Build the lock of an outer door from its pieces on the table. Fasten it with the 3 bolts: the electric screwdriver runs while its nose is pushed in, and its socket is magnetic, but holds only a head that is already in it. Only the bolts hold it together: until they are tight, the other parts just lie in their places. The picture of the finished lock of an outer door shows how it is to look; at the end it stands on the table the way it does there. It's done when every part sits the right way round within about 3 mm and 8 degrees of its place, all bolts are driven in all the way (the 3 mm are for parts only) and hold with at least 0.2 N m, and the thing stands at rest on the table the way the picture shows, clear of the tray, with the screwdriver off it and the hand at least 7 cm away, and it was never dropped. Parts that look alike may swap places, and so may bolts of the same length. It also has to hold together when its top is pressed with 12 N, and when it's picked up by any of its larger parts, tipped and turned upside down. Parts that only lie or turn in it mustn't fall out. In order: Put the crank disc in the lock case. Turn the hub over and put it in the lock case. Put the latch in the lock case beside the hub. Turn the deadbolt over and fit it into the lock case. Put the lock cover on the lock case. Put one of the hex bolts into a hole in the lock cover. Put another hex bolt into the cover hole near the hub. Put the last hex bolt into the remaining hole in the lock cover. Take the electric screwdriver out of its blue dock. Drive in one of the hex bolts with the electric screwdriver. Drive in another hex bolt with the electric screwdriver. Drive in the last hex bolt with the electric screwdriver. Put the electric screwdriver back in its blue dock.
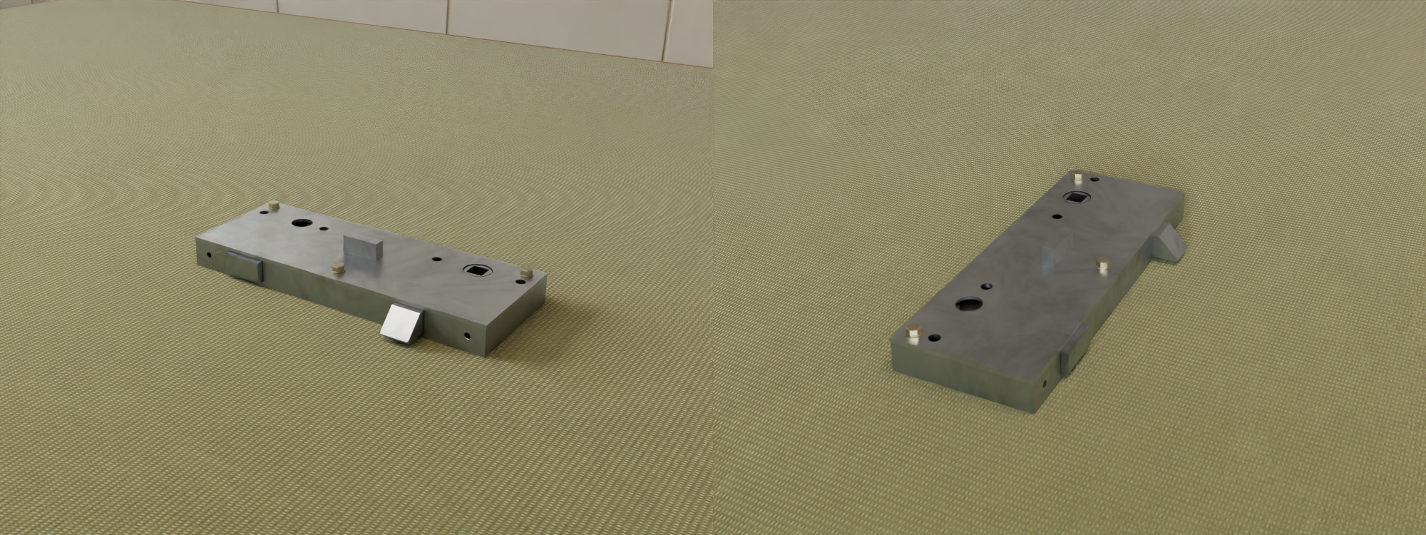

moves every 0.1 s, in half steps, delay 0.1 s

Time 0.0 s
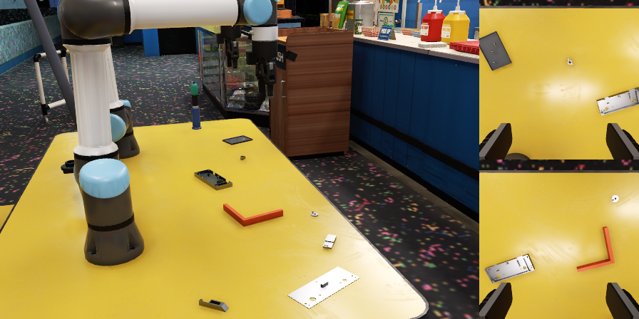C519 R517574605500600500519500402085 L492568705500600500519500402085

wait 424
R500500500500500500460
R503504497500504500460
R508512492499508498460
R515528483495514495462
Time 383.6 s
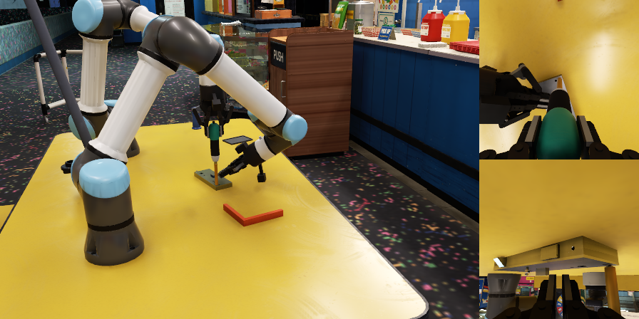C519 R481647634419555521475500403005 L476608622501600500402500481034

hold
L500510500
hold
hold
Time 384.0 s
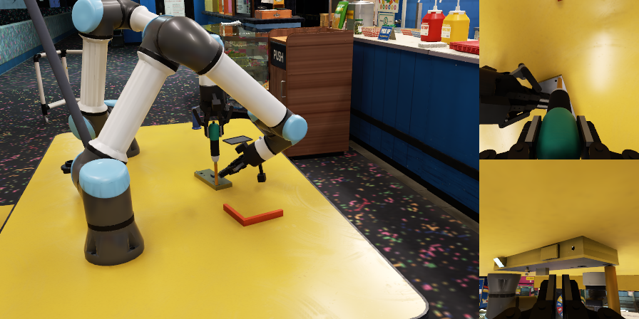C519 R481647634419555521475500403005 L476608622501600500402500481034

L500510500
hold
L500510502
hold
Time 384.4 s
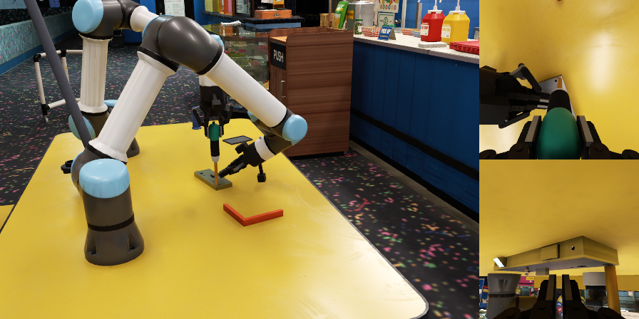C519 R481647634419555521475500403005 L476608622500600500402500481034

L500510500
hold
hold
hold
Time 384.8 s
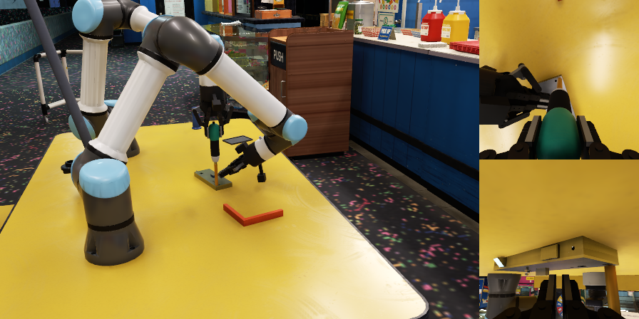C519 R481647634419555521475500403005 L476608622500600500402500481034

hold
hold
hold
hold
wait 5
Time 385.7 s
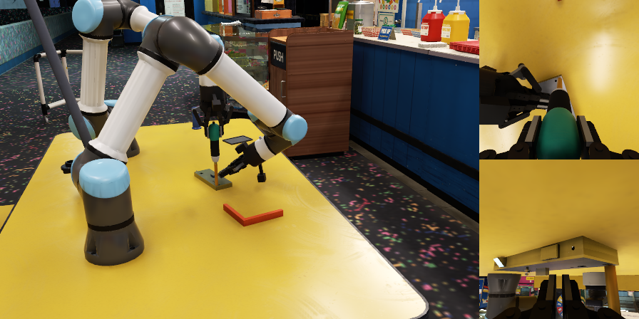C519 R481647634419555521475500403005 L476608622500600500402500481034

hold
hold
hold
hold
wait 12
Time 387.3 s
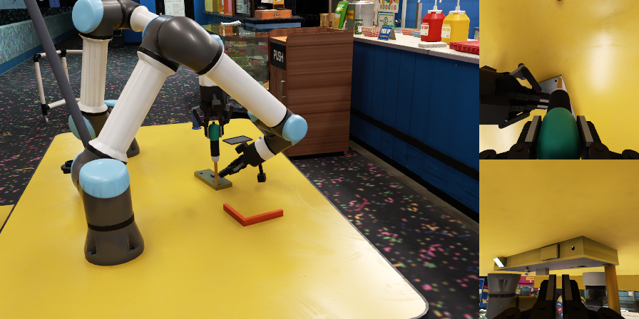C519 R481647634419555521475500403005 L476608622500600500402500481034

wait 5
R500502500
R500506500
R500508500
R500508500
R500508500
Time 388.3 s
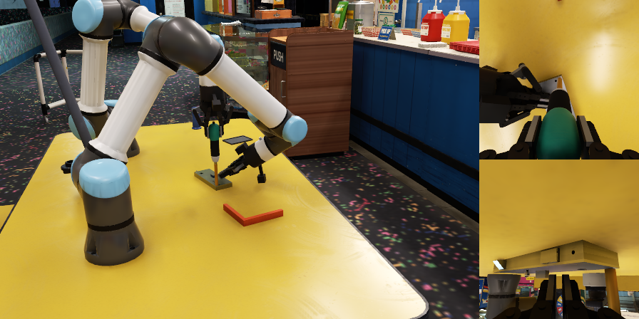C519 R481648634419555521475500403005 L476608622500600500402500481034

R500508500
R500508500
R500508500
hold
